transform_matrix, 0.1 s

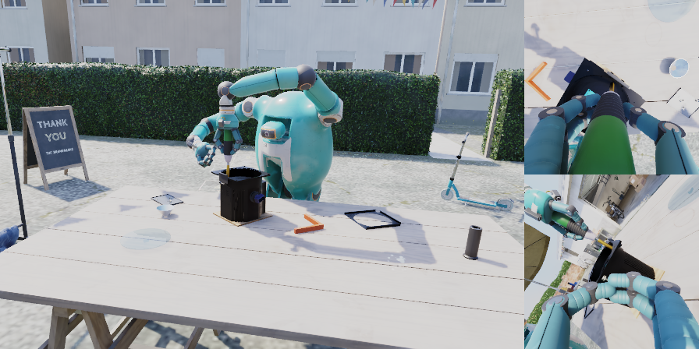R 401 -153 212, 34 92 -19, 48 -34 -81, 0, tips 0 -4 128, 12 4 130, -12 4 130. L 491 45 296, 0 3 -100, 39 -92 -2, 26, tips 0 21 144, 12 -23 146, -12 -22 146. Base. Camera 1515 1065 587, -75 -61 -26, -64 77 3
right matrix: 0.812 0.477 0.335 0.401 -0.182 -0.338 0.923 -0.153 0.554 -0.811 -0.188 0.212; gripper: 0.000; thumb: 0.000 -0.004 0.128; index: 0.012 0.004 0.130; middle: -0.012 0.004 0.130
left matrix: 0.920 0.391 0.002 0.491 0.391 -0.920 0.027 0.045 0.012 -0.024 -1.000 0.296; gripper: 0.026; thumb: 0.000 0.021 0.144; index: 0.012 -0.023 0.146; middle: -0.012 -0.022 0.146
base: 0.000 0.000 0.000

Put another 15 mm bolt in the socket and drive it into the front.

right matrix: 0.813 0.477 0.335 0.401 -0.182 -0.338 0.923 -0.153 0.554 -0.811 -0.188 0.212; thumb: 0.000 -0.001 0.126; index: 0.012 0.001 0.128; middle: -0.012 0.002 0.129
left matrix: 0.920 0.391 0.000 0.491 0.391 -0.920 0.028 0.045 0.011 -0.026 -1.000 0.294; gripper: 0.011; thumb: 0.000 0.001 0.136; index: 0.012 -0.005 0.140; middle: -0.012 -0.007 0.141
